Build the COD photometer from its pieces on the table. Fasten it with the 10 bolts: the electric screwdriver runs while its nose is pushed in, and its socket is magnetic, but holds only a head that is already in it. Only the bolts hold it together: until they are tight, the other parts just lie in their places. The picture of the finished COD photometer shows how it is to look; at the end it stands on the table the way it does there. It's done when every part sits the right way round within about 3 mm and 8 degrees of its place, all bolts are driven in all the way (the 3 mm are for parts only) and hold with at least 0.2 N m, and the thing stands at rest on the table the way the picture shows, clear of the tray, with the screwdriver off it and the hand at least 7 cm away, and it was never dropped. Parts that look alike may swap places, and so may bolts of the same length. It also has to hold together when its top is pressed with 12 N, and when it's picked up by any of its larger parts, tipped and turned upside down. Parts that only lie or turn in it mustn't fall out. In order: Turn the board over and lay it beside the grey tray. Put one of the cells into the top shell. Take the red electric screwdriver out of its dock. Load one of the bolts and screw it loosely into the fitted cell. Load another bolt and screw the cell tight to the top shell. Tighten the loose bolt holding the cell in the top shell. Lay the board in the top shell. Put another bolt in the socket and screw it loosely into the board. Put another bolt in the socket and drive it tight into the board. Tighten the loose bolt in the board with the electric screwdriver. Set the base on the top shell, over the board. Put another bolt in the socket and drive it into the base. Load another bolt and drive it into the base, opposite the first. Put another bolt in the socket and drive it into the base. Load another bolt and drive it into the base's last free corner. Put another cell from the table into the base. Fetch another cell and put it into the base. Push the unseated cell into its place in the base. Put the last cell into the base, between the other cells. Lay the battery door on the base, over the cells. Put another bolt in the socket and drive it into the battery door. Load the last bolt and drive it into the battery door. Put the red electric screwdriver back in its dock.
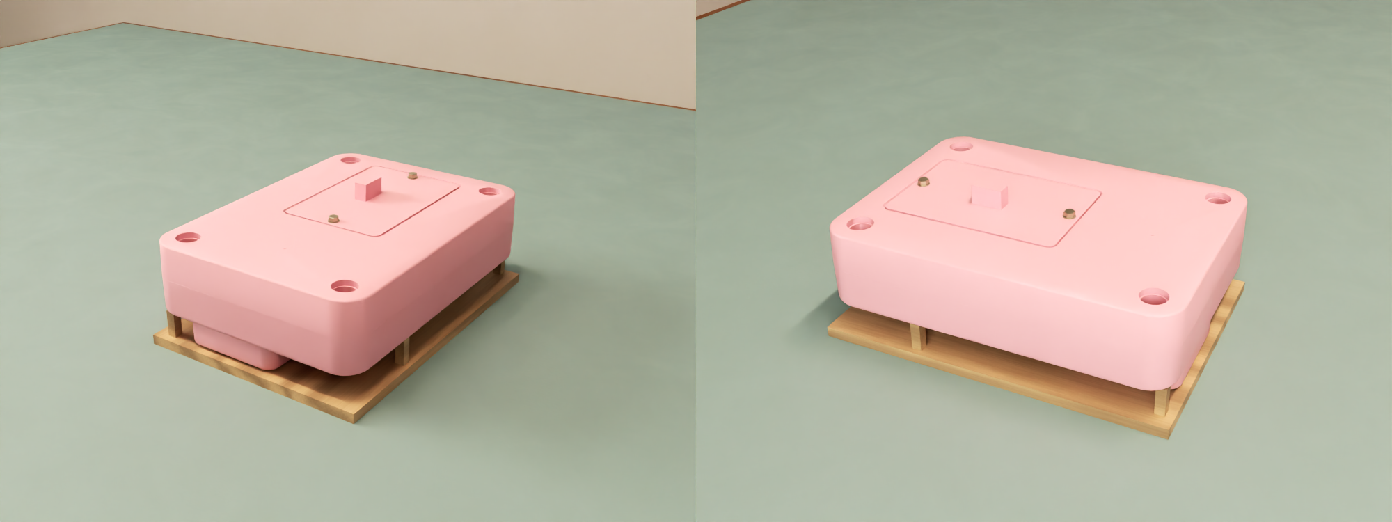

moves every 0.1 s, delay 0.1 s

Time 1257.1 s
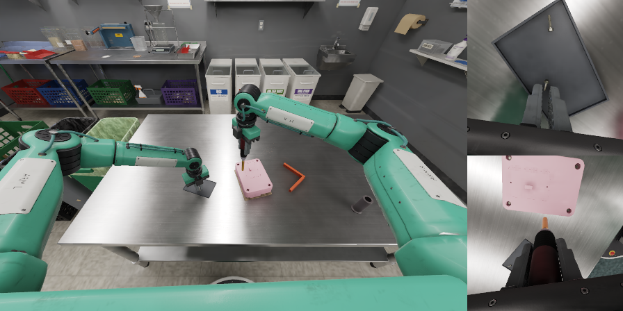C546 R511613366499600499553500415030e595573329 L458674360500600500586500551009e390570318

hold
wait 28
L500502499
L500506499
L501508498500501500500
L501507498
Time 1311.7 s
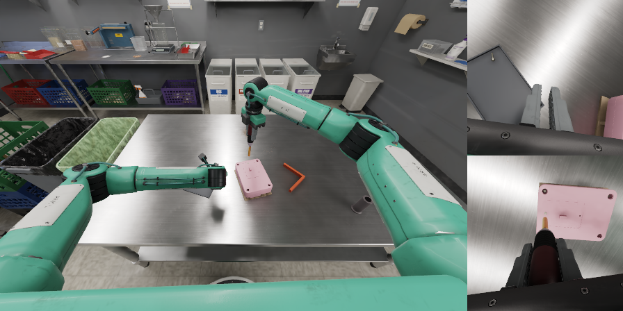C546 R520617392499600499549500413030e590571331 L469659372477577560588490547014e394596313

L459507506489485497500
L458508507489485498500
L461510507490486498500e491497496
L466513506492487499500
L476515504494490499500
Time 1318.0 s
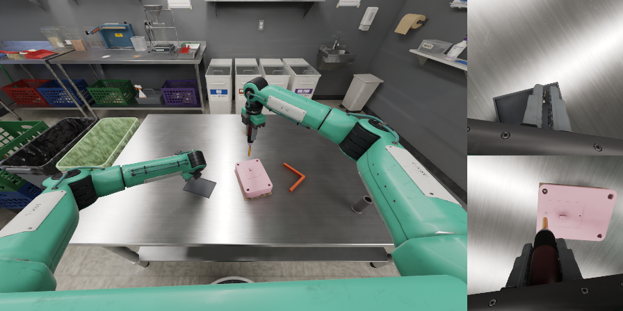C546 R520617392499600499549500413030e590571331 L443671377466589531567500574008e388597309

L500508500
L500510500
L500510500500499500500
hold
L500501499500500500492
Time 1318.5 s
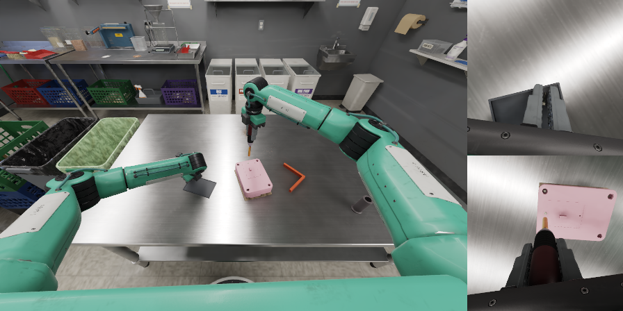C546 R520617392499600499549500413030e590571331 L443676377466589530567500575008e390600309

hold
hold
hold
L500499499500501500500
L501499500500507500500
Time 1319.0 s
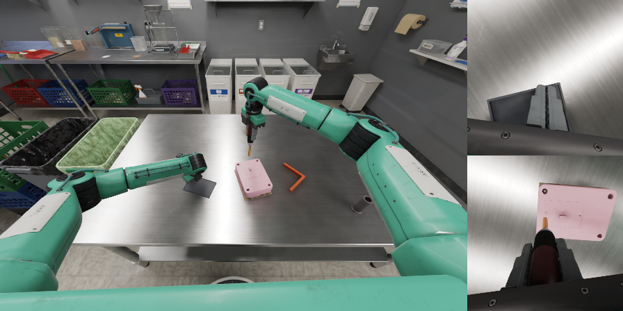C546 R520617392499600499549500413030e590571331 L443676377466589530567500574002e390599308

L502499500500514500500
L502500499500517500500
L503500499501518500500
L502500499500518500500
L502500499500518500500
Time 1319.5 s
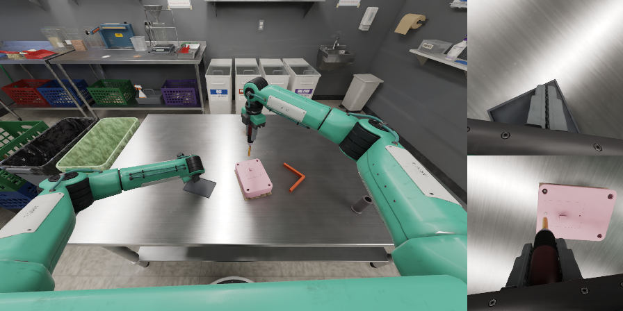C546 R520617392499600499549500413030e590571331 L444676378475589538584500554002e385597307

L502500499500518500500
L502500499500519500500
L502500499500518500500
L502500499500518500500
L503500498500518500500
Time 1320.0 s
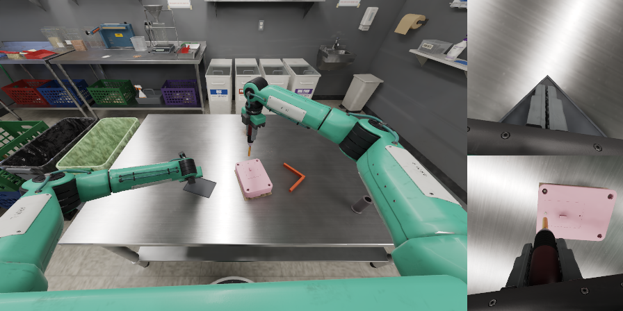C546 R520617392499600499549500413030e590571331 L445676378489589544597500524002e379594304

L502500498500518500500e493491498
L502500498500518500500
L502500498500518500500
L502500498500518500500
L502500498500518500500
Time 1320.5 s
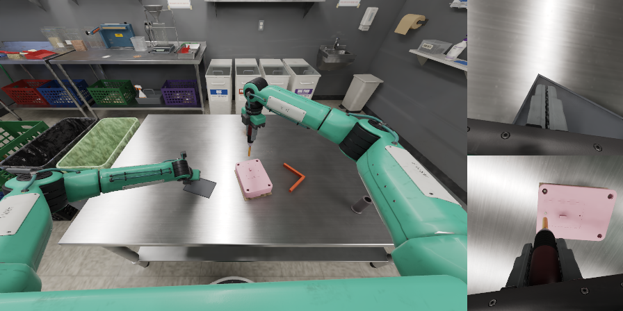C546 R520617392499600499549500413030e590571331 L446676378503589546600501492002e375590302

L502500498500518500500
L502500498500518500500
L502500498500518500500
L501500498500516500500
L501500499500510500500
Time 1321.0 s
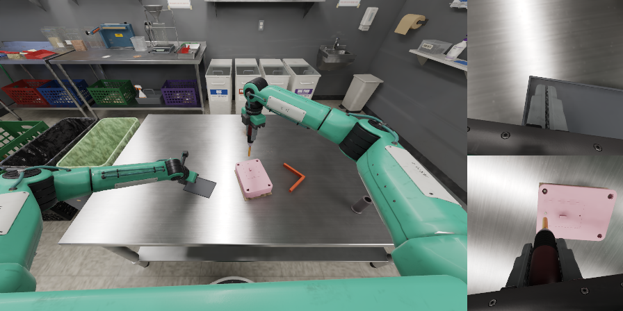C546 R520617392499600499549500413030e590571331 L448676377518589542592501460002e372586301

L500500499500503500515
L500500499500500500507
L501500499499499500500
L500497499493495501500
L499494498488490501500
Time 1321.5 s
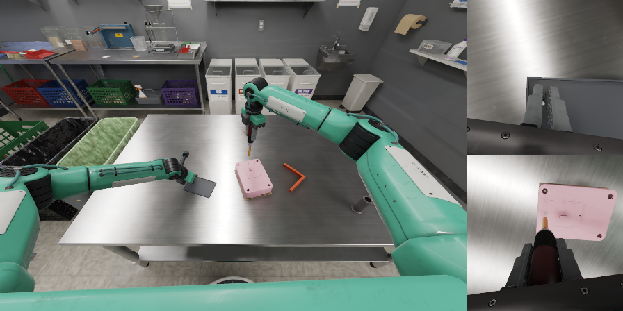C546 R520617392499600499549500413030e590571331 L447676377520589540590500456007e373585302

L500493498484481500500
L500496497482473499500
R501498498 L501498497484469498500
L501499497487466498500e514503511
L500499498490465498500
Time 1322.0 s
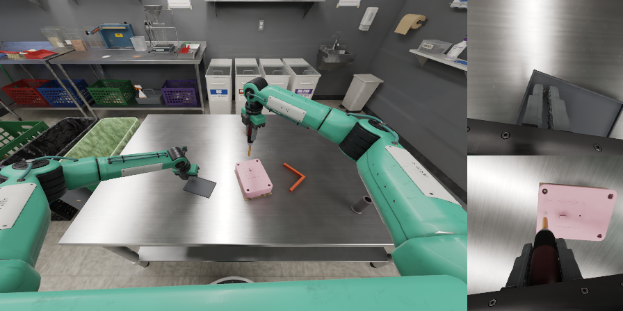C546 R520617392499600499549500413030e590571331 L447675376510598519600491499007e379584308

L500497499492465498500
L500498499493465498500
L501499499493465499500
L501499499494464499500e511503505
L501498499495464499500
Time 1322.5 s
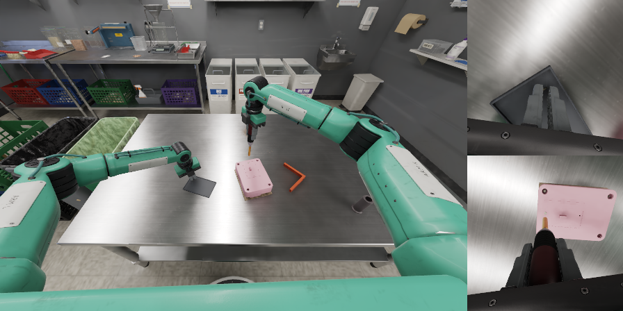C546 R520616392499600499549500413030e590570331 L447674376504600509580491560007e383585310

L500498499496464499500
L500499499497464499500
L500499500497464499500
L500499499497463499500e506503504
L500499499498464500500
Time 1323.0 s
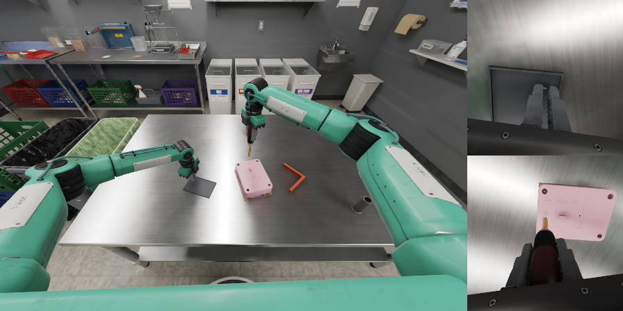C546 R520617392499600499549500413030e590571331 L447675376502600504525496597007e385588311

L501498499498464500500
L501498499498464500500
L501499499499464500500
L501499499499464500500
L501499499499464500500e505503502
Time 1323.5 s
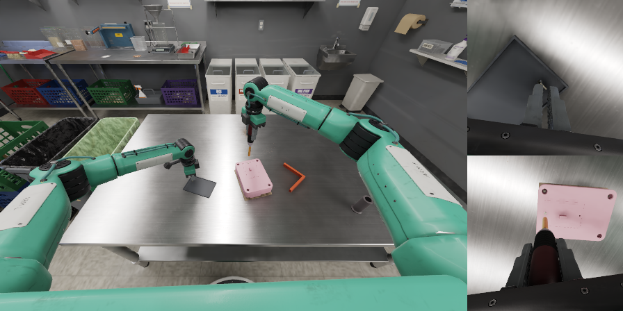C546 R520617392499600499549500413030e590571331 L447674376500600501461499592007e386590310

L500499499499464500500
L500499499499464500500
L500499499499468500500
L500499500500475500500
L500498500500486500500
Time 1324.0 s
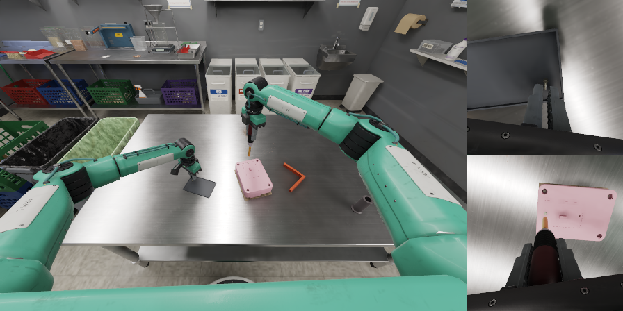C546 R520617392499600499549500413030e590571331 L448674376500600500415500552007e387592310

L500499499500495500500
hold
hold
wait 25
L500500499
L499504499
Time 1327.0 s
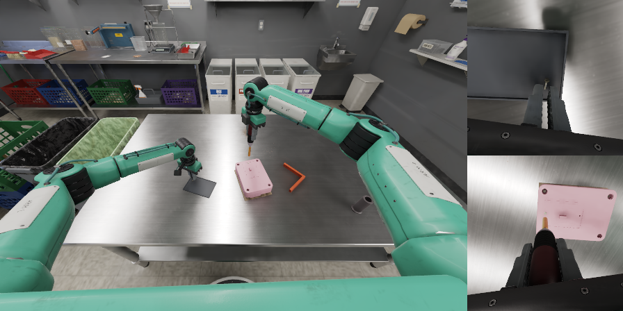C546 R520617392499600499549500413030e590571331 L448674376500600500411500545007e387593310

L499507498
L499507499
L499505499
hold
L500500499
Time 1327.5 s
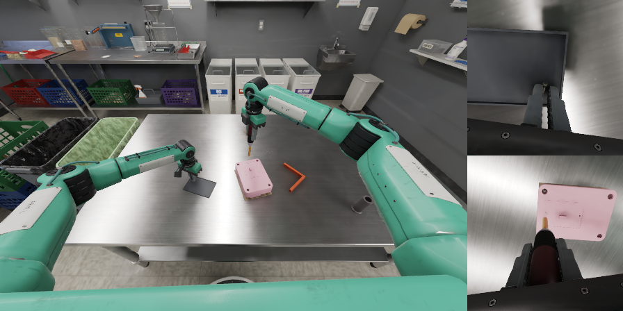C546 R520617392499600499549500413030e590571331 L447677376500600500411500545007e387594310

L500500499500501500492
hold
hold
hold
hold
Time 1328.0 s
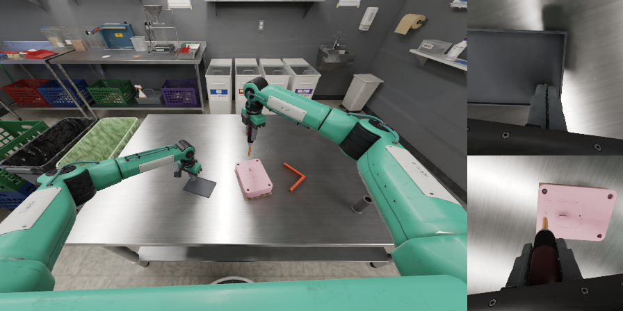C546 R520617392499600499549500413030e590571331 L447677376500600500411500546001e387594310

hold
hold
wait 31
L501492499
L502481499501502500500e498489503
L505478498506511500500
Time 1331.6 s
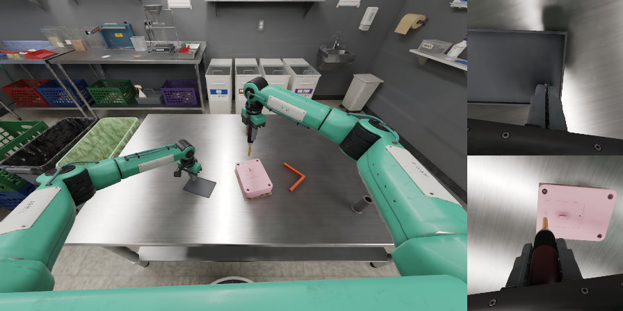C546 R520617392499600499549500413030e590571330 L447674376500600500412500547002e387592310

L510484496511522500500
L515491495514529500500
L517492495516532501500
L518493494517533502500
L517493494518533504500e491495496
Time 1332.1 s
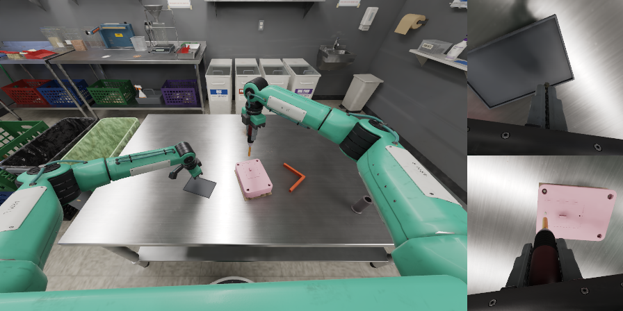C546 R520617392499600499549500413030e590571331 L454669374505597524446482582002e380589307

L517493494518532506500
L516492494519532508500
L516492494519530510500
L516493493519529511500
L517492493520528513500
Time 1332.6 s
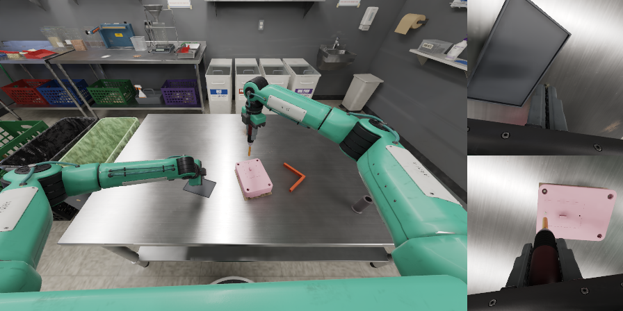C546 R520616392499600499549500413030e590571331 L463665372512585551501449586002e377587305

L516492494521528515500e503498502
L517491494521526516500
L516490494521524517500
L516491493522523519500
L516491493523522521500
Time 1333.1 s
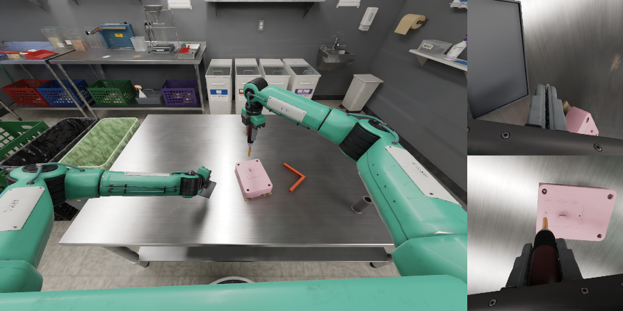C546 R520617392499600499549500413030e590571331 L471661369518566573554431549002e379587306

R494497494 L516491494523520522500
R484495487 L516490494523519523500e515499512
R471493479 L515490494523517524500
R463491473 L515490493523515524500
R458489469 L515491492523513525500
